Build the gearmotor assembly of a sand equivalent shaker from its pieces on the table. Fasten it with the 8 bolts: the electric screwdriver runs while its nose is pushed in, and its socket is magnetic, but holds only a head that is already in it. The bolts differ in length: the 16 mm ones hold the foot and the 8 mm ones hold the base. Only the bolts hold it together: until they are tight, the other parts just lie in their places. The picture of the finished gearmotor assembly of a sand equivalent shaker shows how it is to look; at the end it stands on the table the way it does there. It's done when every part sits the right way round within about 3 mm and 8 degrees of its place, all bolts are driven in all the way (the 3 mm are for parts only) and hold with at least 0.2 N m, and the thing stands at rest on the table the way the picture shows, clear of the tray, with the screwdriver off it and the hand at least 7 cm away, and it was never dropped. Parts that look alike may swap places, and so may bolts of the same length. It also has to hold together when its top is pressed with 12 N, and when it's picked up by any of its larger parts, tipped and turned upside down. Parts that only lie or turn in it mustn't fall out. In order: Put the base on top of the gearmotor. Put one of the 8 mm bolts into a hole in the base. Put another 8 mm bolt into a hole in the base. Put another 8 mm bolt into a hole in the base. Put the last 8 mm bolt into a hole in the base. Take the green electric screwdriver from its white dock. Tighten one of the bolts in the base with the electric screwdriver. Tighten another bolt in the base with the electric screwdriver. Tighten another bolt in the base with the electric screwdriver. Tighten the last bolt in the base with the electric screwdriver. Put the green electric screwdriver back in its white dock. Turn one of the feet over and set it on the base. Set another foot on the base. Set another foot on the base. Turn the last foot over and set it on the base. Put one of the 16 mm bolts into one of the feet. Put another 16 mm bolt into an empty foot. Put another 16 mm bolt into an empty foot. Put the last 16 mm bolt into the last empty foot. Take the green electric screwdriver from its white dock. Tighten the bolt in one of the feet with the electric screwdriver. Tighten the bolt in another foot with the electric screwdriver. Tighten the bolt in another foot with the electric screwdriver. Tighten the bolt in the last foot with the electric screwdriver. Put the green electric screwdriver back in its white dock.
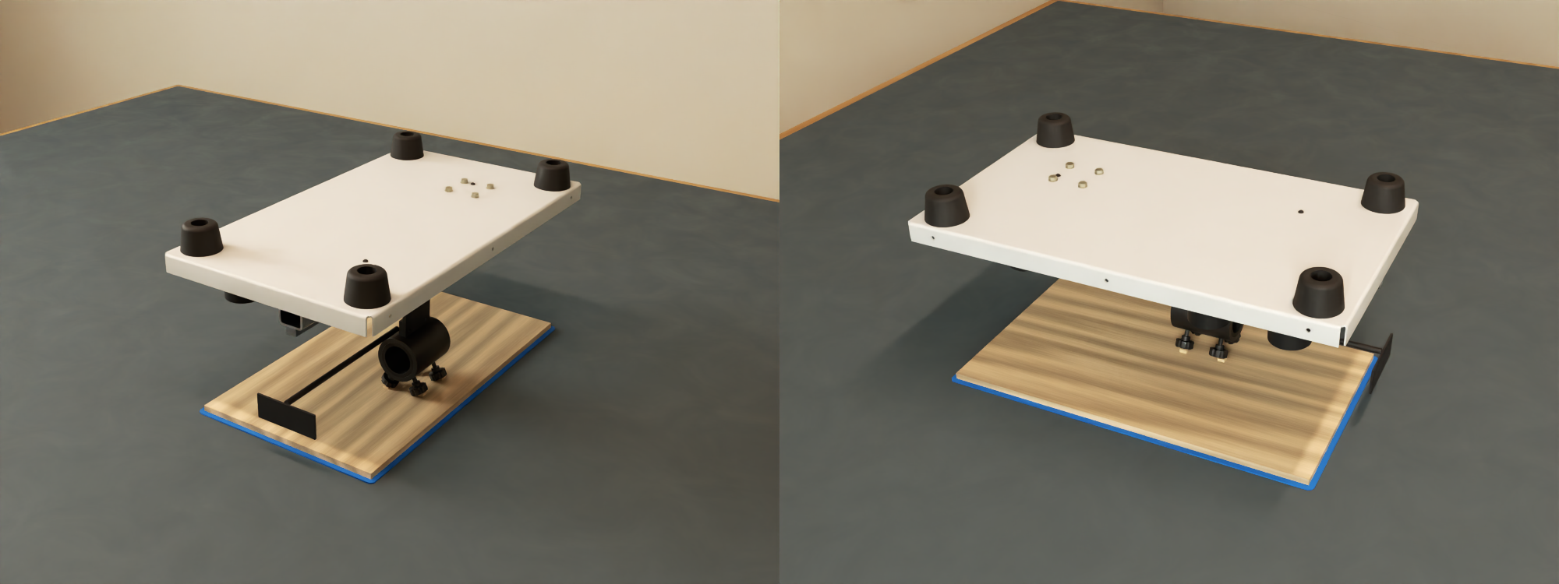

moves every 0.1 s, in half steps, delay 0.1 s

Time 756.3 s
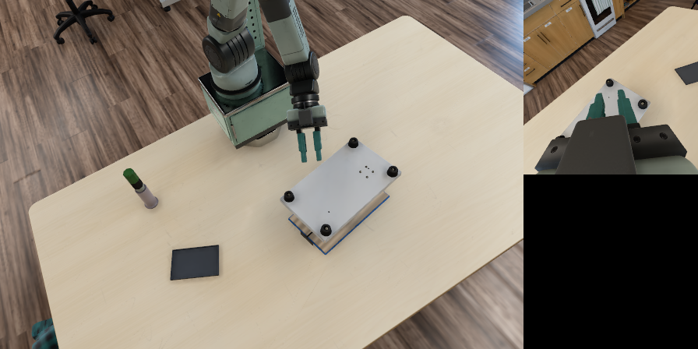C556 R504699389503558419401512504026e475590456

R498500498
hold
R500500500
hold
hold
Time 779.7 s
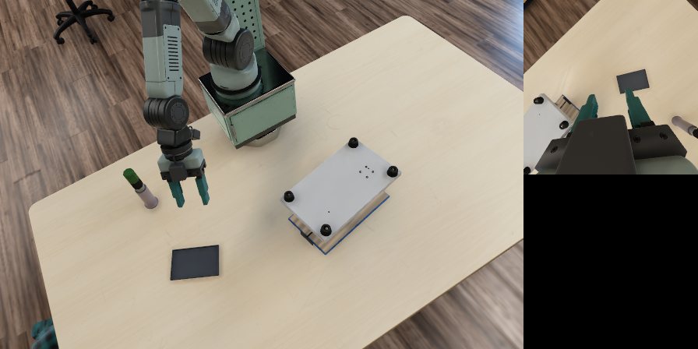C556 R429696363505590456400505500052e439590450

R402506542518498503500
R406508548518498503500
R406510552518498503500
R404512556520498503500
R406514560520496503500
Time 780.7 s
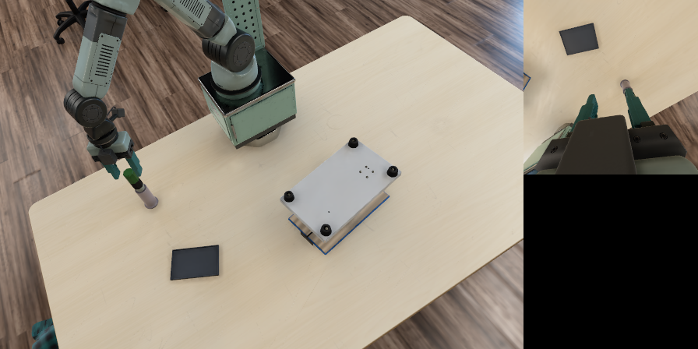C556 R379703395502599490400501495052e422594449

R443558574516498503500
R462570556510498502500
R481564533506498502500
R492546512
R498526500
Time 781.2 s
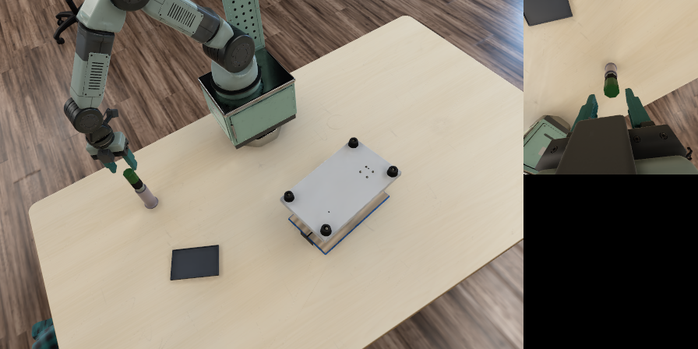C556 R368719410500600500400500493052e412600446

hold
hold
hold
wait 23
R500502502
R500510502
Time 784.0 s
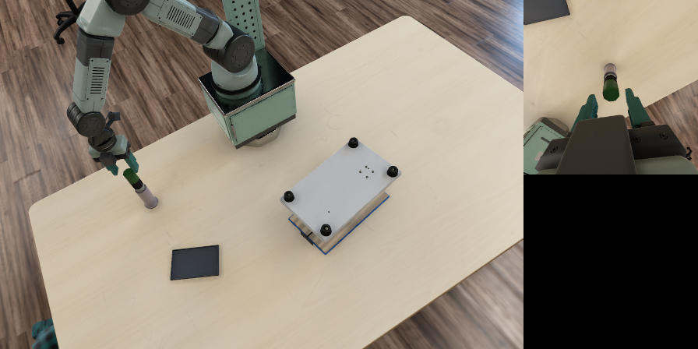C556 R368721410500600500400500494052e411602444

R500520500500502500500
R498534500
R496548500500504500500
R498556502
R500556500500504500500
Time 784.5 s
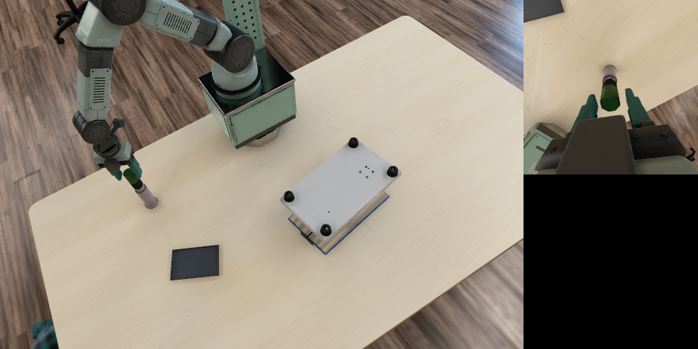C556 R367730410500600500400500496052e407606441

R500542500
R498524500
R498510500
R500504500
hold
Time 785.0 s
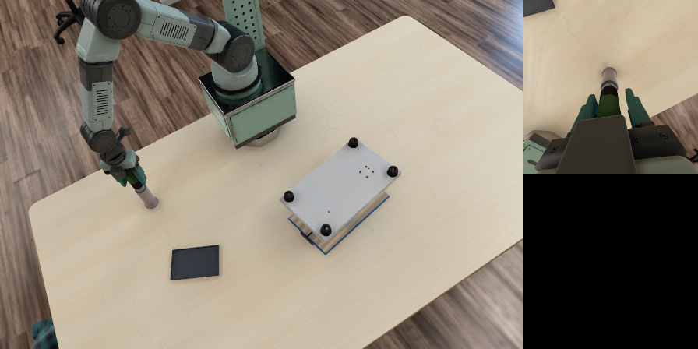C556 R367738410500600500400500497052e403611438

R500500500500500500460
R500500500500500500460
R500500500500500500460
R500500500500500500460
R500500500500500500464
hold
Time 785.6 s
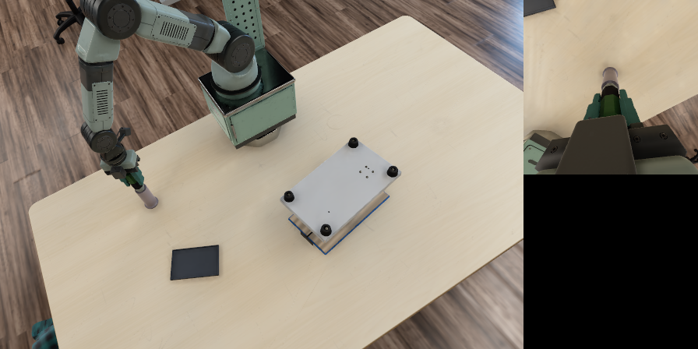C556 R368738410501600500400501497031e403611438

hold
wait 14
R496498500
R496486498
R496470498
R498446500
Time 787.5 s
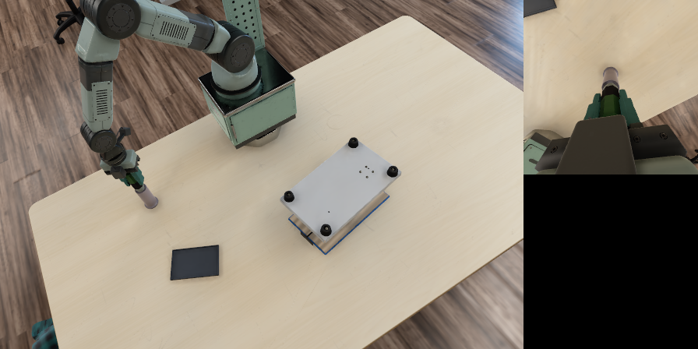C556 R368737410501600500400501497031e403611438

R500428506
R500420502
R502414496
R510408492
R518404489
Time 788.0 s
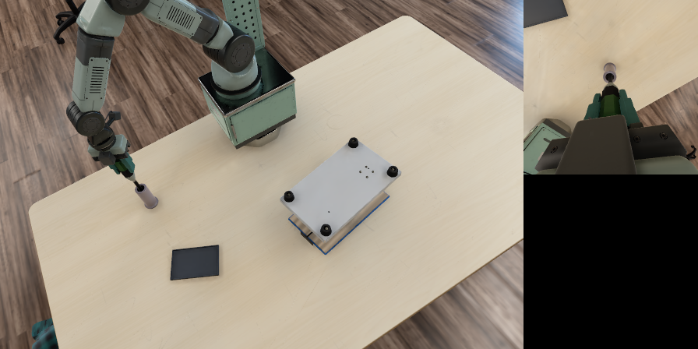C556 R368718410500600500400500497031e412601445

R535408481
R551418472
R567428463
R577436461
R581446465
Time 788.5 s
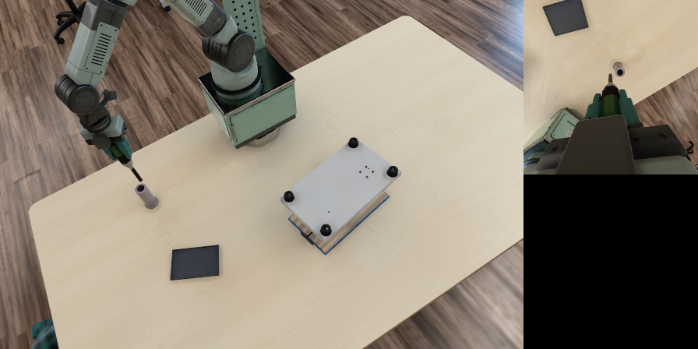C556 R379695404500600500400500497031e427592453

R587452465
R589460467
R591466468
R593472470
R591476474
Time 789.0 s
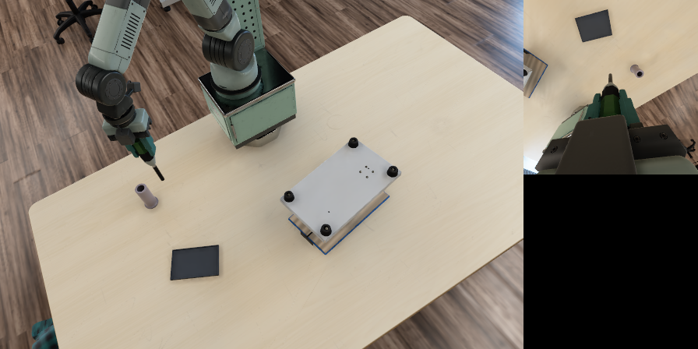C556 R403683395500600500400500497031e439588458

R597476476
R597476478
R601482478
R599488480
R601492484
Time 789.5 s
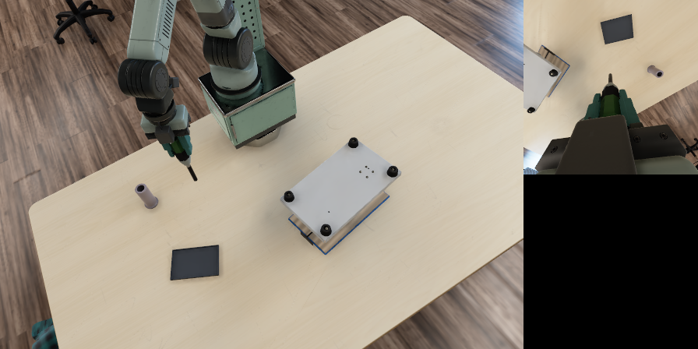C556 R432677388500600500400500497031e447586461

R600494488
R602496490
R604498492
R608506496
R604514500
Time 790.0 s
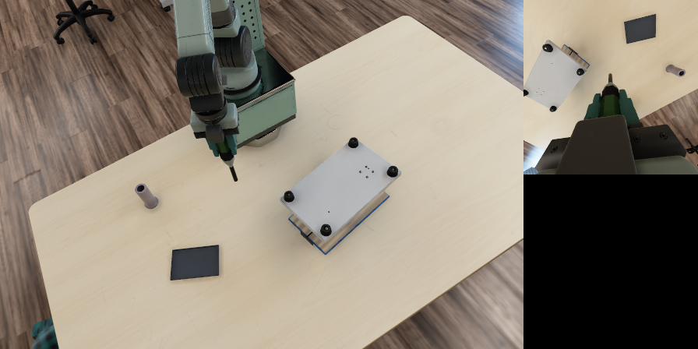C556 R457676385500600500400500497031e451586460

R598526500
R598538500
R576548501
R554556502
R528550501
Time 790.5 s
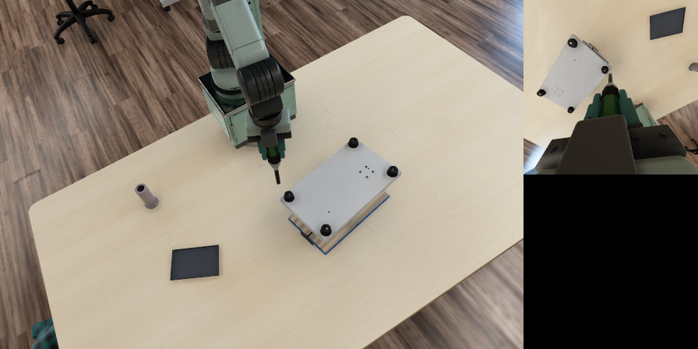C556 R483685385500600500400500497031e456588452

R510534500
R500516500
hold
hold
hold
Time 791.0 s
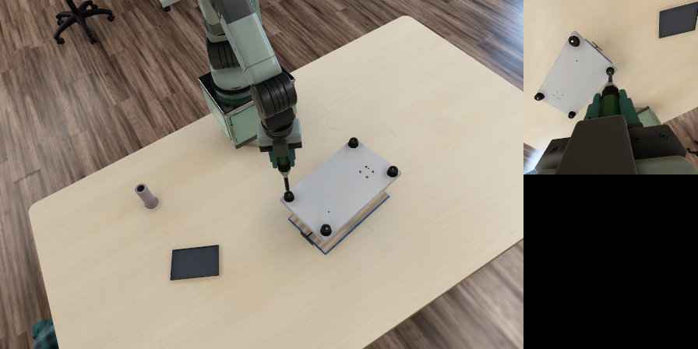C556 R487693385500600500400500497031e457590447

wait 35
R502500500
R502506502
R502514502
R500524504
R500526504
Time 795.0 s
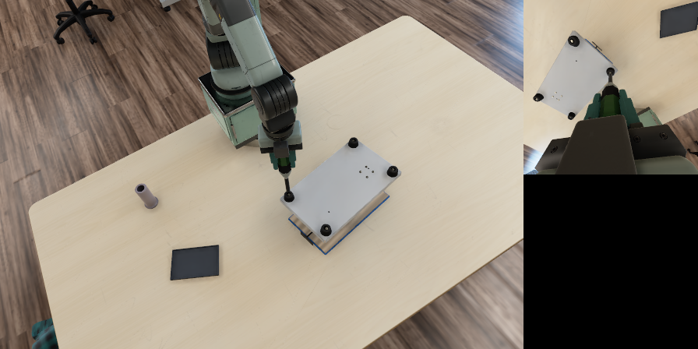C556 R487695386500600500400500497031e458591447

R500518504
R500510502
hold
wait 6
R500500500
R498504498
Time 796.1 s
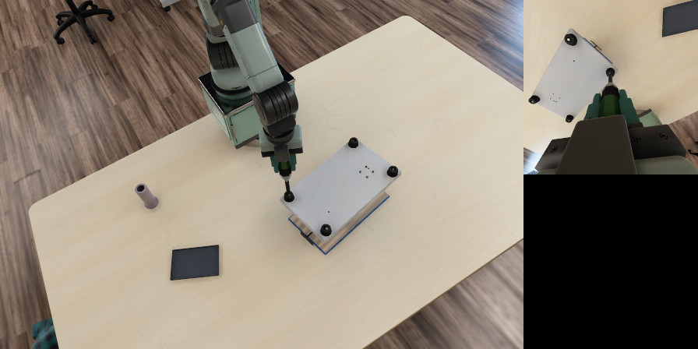C556 R487699386500600500400500497031e458591445

R498508498
R500508498
R500506500
R500508500
R500506500
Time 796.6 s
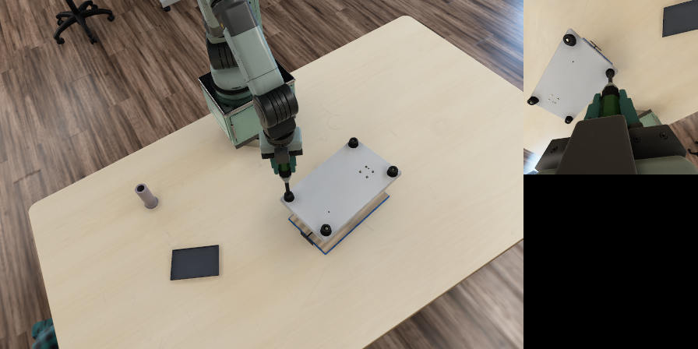C556 R487701386500600500400500497031e458592443

hold
R498504502
hold
R498506502
hold
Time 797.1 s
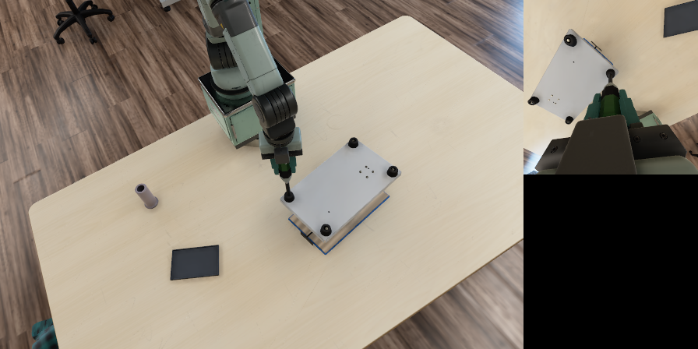C556 R487701386501600500400501497031e458592444

hold
R498506502
hold
hold
R498506502
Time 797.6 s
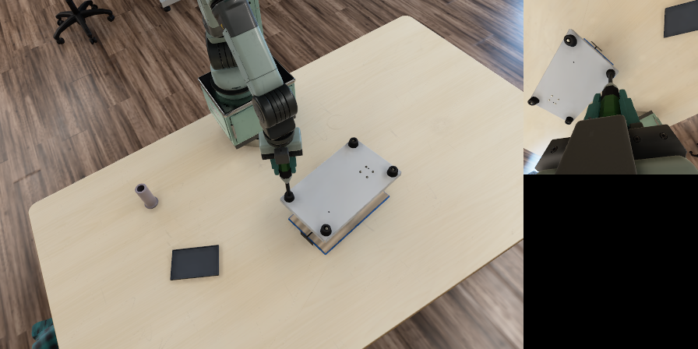C556 R487701386501600499400501497031e458592443

hold
R498506502
R498506502
hold
hold
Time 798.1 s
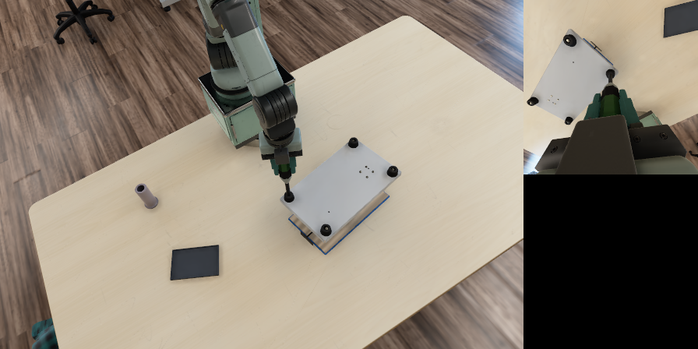C556 R487702386501600500400501497031e458592443

hold
hold
hold
Re520500505
hold
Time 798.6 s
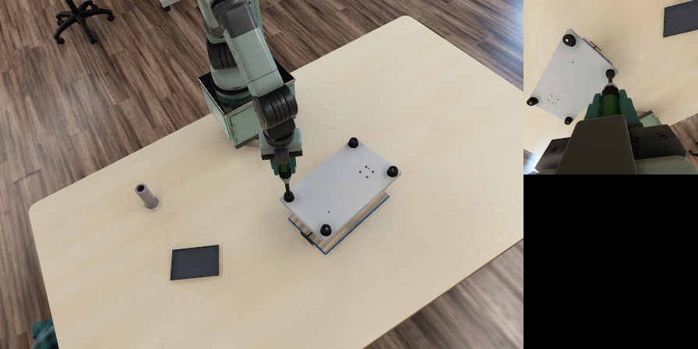C556 R487702386500600500400500497031e458592443

hold
hold
R500506500
hold
R500506502
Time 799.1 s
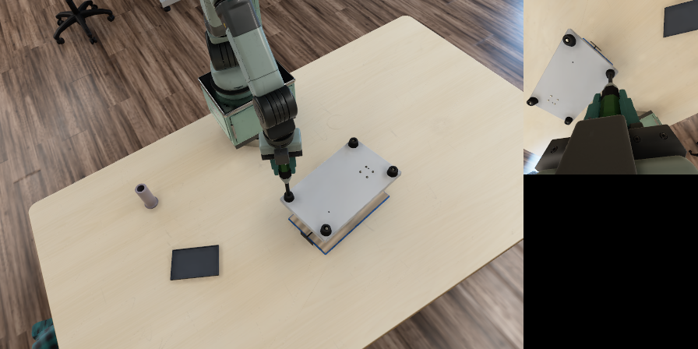C556 R487702386500600500400500497031e461592444

R498508502
hold
hold
hold
hold
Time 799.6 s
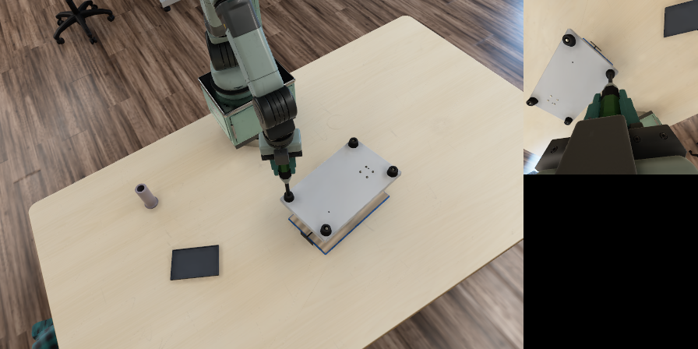C556 R487702386501600500400501497031e461592444

R500508502
hold
hold
hold
hold
